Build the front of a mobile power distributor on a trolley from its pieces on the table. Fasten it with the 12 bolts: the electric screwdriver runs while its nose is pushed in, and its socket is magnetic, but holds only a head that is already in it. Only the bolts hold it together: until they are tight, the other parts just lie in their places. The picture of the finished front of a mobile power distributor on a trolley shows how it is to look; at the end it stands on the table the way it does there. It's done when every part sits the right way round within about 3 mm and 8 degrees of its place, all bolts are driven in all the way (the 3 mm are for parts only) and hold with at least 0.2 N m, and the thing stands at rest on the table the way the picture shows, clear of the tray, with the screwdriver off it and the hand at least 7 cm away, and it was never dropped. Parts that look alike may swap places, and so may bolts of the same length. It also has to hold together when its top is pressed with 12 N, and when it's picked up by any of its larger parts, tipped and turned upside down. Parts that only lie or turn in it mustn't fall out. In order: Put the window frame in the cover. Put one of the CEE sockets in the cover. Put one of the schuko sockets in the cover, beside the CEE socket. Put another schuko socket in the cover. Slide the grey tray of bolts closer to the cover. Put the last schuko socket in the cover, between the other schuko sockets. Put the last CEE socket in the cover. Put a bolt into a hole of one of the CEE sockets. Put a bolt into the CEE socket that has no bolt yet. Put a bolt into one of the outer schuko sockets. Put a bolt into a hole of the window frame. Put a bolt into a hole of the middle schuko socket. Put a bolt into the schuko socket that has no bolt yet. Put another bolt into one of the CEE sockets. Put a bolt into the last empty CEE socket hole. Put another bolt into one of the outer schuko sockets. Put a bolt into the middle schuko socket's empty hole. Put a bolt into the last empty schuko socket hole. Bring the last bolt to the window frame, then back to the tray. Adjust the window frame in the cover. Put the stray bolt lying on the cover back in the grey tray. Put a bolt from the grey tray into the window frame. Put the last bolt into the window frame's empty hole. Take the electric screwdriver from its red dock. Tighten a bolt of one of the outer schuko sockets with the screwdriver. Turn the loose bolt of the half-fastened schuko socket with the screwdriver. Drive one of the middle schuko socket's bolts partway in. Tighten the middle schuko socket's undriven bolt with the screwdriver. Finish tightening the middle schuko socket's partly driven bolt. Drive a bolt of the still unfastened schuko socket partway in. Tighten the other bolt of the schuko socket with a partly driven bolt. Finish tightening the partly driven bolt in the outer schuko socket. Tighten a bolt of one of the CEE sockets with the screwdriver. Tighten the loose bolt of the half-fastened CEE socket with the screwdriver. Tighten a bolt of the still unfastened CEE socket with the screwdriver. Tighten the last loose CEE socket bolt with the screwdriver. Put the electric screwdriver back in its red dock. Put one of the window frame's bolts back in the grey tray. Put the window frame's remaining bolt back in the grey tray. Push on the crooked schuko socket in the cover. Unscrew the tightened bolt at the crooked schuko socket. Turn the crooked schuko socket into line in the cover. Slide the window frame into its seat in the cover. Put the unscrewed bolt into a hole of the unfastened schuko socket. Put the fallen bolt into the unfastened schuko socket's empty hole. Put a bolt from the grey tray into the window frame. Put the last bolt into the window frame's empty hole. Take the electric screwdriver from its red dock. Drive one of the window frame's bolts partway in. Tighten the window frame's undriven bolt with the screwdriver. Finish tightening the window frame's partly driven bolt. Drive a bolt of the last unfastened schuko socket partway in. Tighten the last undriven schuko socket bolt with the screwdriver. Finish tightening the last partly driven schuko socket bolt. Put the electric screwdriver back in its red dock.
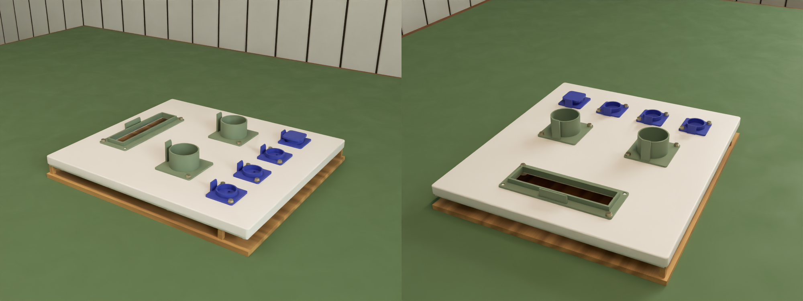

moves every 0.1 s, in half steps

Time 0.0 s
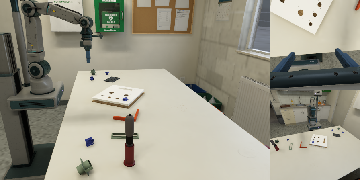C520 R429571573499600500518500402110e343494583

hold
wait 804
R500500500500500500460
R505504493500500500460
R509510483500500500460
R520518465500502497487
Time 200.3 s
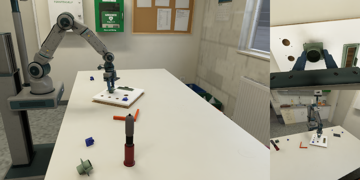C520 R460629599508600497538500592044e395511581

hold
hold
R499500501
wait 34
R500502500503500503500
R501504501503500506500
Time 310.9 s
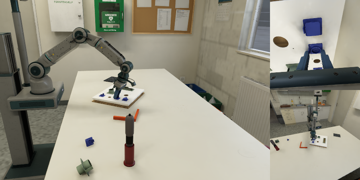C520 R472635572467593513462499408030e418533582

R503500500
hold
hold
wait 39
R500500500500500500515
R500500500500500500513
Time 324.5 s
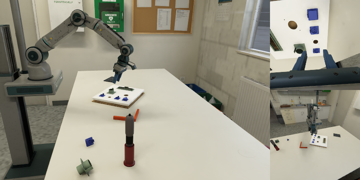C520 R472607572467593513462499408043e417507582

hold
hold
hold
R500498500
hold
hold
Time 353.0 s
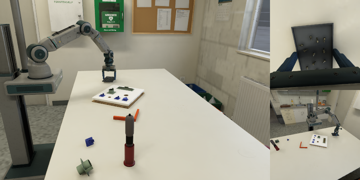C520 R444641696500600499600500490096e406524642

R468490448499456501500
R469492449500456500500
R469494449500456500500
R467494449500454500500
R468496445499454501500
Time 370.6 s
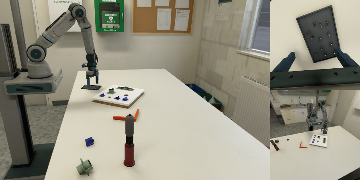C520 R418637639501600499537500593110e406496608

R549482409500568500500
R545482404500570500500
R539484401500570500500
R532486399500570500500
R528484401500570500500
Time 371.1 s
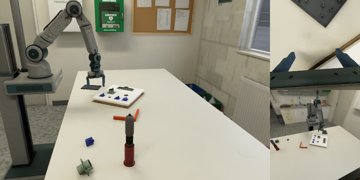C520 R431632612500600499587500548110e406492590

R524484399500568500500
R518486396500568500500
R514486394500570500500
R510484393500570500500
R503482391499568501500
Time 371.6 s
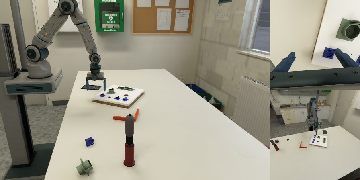C520 R436628585500600500599500488110e402489575

R496484392499568501500
R487484398500570500500
R478484400500570500500
R473486403500570500500
R470486403499570501500
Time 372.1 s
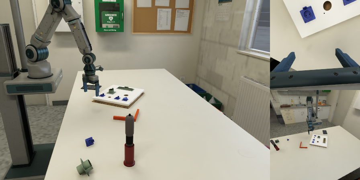C520 R433624560499600500577501436110e394486562

R463488404499570501500
R458488405500570500500
R451486406500568500500
R446484409500568500500
R438484413499570501500
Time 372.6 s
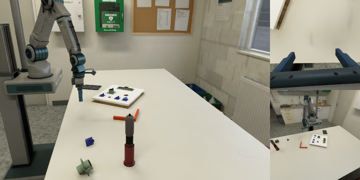C520 R421620533499600501518501402110e386483554

R434484414499570501500
R431484417500570500500
R427484421500570500500
R422484428499570501500
R422484433499570501500
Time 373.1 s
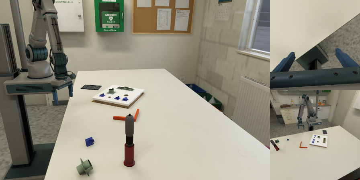C520 R404617513499600501462501408110e377481548

R419482439500570500500
R417482443500570500500
R418484453500564500500
R425486460499558501500
R439490469499546501500
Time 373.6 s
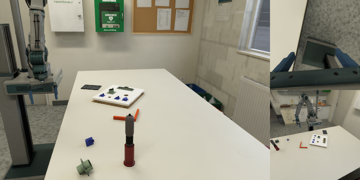C520 R381612498500600501413501451110e370479545

R457494480500532500500
R476498489500518500500
R490500495
hold
hold
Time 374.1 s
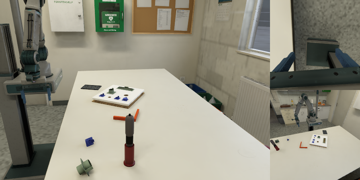C520 R375611495500600501406500465110e368479544

hold
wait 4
R499500499 B500500496
R493500495500502500500 B500500488
R485500492500506500500 B500500477
R475500488500508500500 B500500467
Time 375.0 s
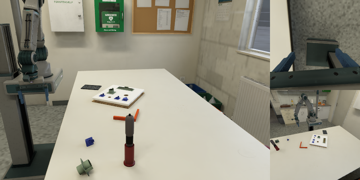C520 R372611493500600501405500468110e367480542

R474500486500508500500 B500500458
R472500488500508500500 B500500450
R474500489500510500500 B500500442
R475500493500508500500 B500500436
R476500495500508500500 B500500430
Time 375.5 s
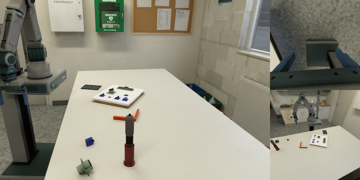C520 R346611484500600501400500495110e356480534

R478500496500506500500 B500500424
R480500496500506500500 B500500419
R483500499500504500500 B500500416
R487500501500504500500 B500500415
R490498501 B500500414
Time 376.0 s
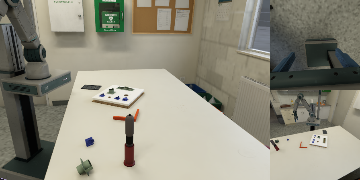C520 R313611483501600501404500528110e339480526

R493498501500502500500 B500500413
B500500414
R501500499 B500500417
R506500497500498500500 B500500422
R510500496 B500500426
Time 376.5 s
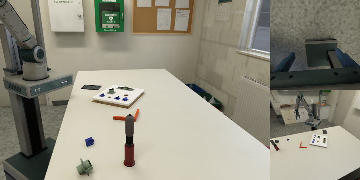C520 R284611491501600501417500556110e322480525

R513500496500496500500 B500500432
R516500494500494500500 B500500438
R517500489500494500500 B500500446
R519500488500494500500 B500500454
R520500487500492500500 B500500463
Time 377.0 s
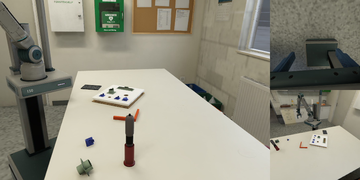C520 R269611499501600500428500569110e312480526

R523500487500492500500 B500500473
R526500484500492500500 B500500482
R528500483500492500500 B500500492
R525500483500492500500 B504500498
R520500487500492500500 B513500501
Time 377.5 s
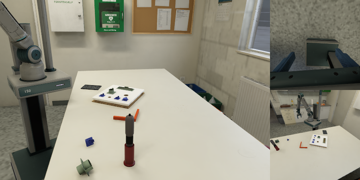C520 R271611498501600501427500568110e312480526

R515500489 B525500501
R510500491 B536500500
B545500500
B554500500
B561500500
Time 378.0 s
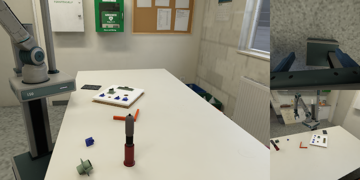C520 R283611484501600501425500566110e326479511

B566500500
B569500500
R499500501500498500500 B570500500
R500500500 B569500499
R500500500500500500500 B567500499
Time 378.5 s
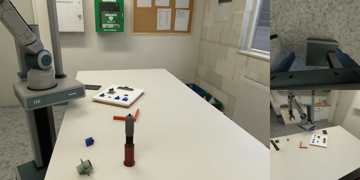C520 R308611454501600501425500566110e348479483

B562500499
B556500500
B548500500
B539500500
B528500500
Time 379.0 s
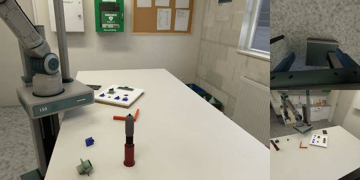C520 R325611433501600501425500566110e365479462

B517500500
hold
R501500501 B500500504
R506500497500498500500 B498500511
R513500493500496500500 B498500520
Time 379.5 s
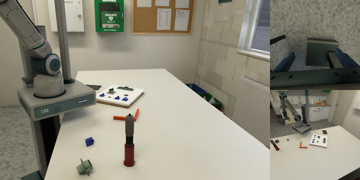C520 R329611429501600501424500565110e369479459

R519500488500494500500 B498500527
R522498488500492500500 B497500533
R520498489500492500500 B496500540
R520500492500494500500 B496500546
R520500492500494500500 B496500552
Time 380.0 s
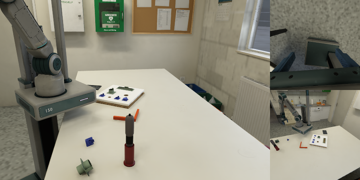C520 R342611423501600501415500552110e377479459

R520500492500494500500 B495500557
R519500494500494500500 B494500563
R519500496 B494500568
R517500498500496500500 B494500572
R517500498500494500500 B494499576
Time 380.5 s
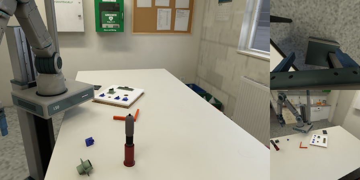C520 R369611418500600501403500525110e390479462

R513500499 B493499580
R514500501500496500500 B492499584
R513500502500496500500 B492499586
R510500502 B492499588
R507500502500498500500 B493499589
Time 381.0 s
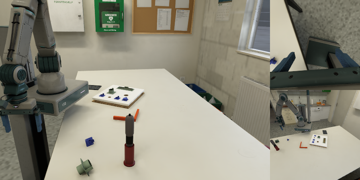C520 R398611422500600501400500491110e403479470

R504500502 B492499589
R503500500 B492499590
B492499589
B493499588
R500500500 B493499586
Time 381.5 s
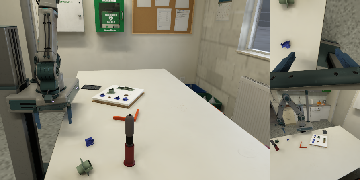C520 R424611435500600501408500460110e413479482

R497500497 B493499585
R494500497 B493499582
R493500495500502500500 B493499578
R493500493500504500500 B493499573
R492498491 B494499569
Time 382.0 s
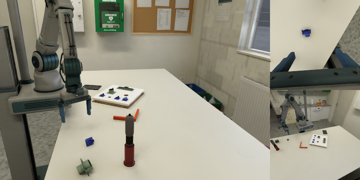C520 R441611452499600501423500436110e418479495

R491500490500504500500 B495499565
R492500488500504500500 B495499560
R491500487500504500500 B495499554
R489500485500506500500 B496499548
R489500483499506499500 B497499541
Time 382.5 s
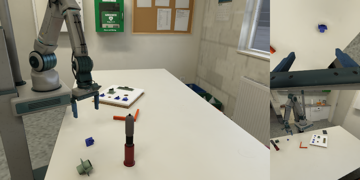C520 R448611465499600501435500424110e419479503

R492500483500506500500 B497499535
R489500483500506500500 B497499529
R489500483500506500500 B498500522
R488500481500506500500 B499500515
R489500480500506500500 B500500507
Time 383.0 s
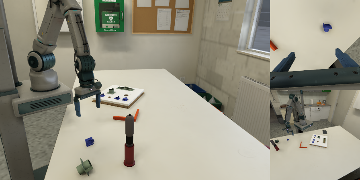C520 R450611467499600501438500421110e418479505

R489500480500506500500
R489498483500506500500
R493500490500504500500
R497500494
R497500497
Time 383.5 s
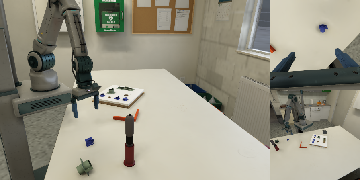C520 R448611464499600501435500424110e418479504

hold
hold
hold
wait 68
R501500499500496500460
R503502497499488499460
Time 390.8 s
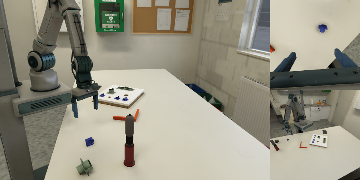C520 R448611464499600501437500422089e418479504

R505504493497476497460
R506508489499462496478
R508510485497448494500
R512512481498438491500
R514512479498430491500
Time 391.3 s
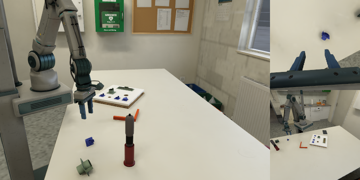C520 R450614460505600499475501403052e416480498

R514512479499428490500
R512512481499426490500
R512512481502428490500
R515512481502428490500
R513514482503428492500
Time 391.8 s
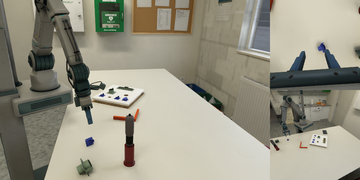C520 R454617456512599505539500408052e410484484

R512514483505426490500
R512514483506426492500
R511514482507428493500
R511514485507428493500
R509514486509428495500
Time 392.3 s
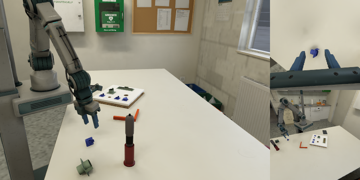C520 R456620452511598518584501446052e406492469

R508514485507428496500
R506514483509428498500
R505514482510428499500
R506512480510428499500
R506512480508428500500
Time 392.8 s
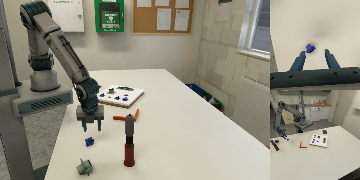C520 R457624447495595529599500515052e407503458

R505514482507428502500
R503516483508432503500
R502516485507442505500
R500518489506456503500
R499518496504470502500
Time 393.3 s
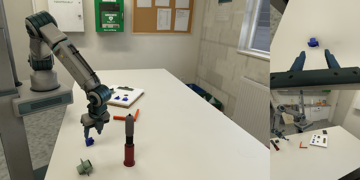C520 R458628443478593528580500560052e413513453

R497516500501484501500
R497510503
R499504501
hold
hold
hold
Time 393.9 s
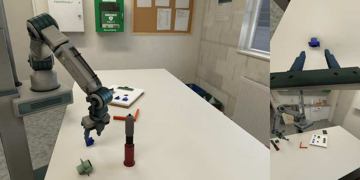C520 R457630443476593527576500566052e414515452

hold
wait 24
R499504501500500500496
R497510503
R495520507
R493532510501500499506
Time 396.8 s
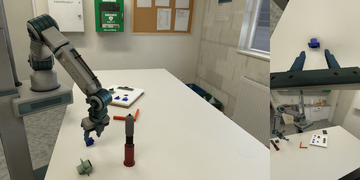C520 R457633444476593528576500566051e415516452

R492540512
R491538511
R494528508
R497518506
R497510503
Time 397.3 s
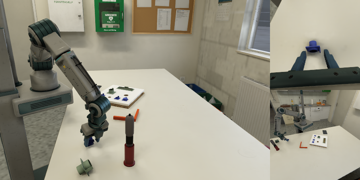C520 R455640446476593528576500566048e416520450

hold
hold
hold
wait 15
R500500500500500500460
R500500500500500500460
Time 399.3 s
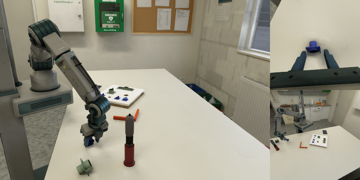C520 R455641446476593528576500565046e416520450

R500500500500500500460
R501500501500500500490
R501500501500500500490
R500500500500500500490
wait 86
R500498500
R500494500
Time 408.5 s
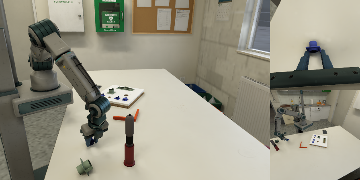C520 R455641446476593528576500565030e416520450

R500488500
R501480507499500501500
R504472516496498504500
R510468534491496508500
R516468553485492514500
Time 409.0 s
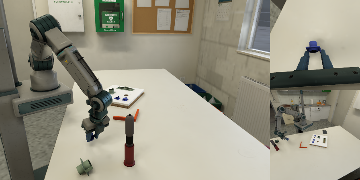C520 R456635450473593525575504566030e418515454

R523472572478488518500
R524476584474486519500
R523482593468484516500
R523484596463484513500
R522484597460482507500
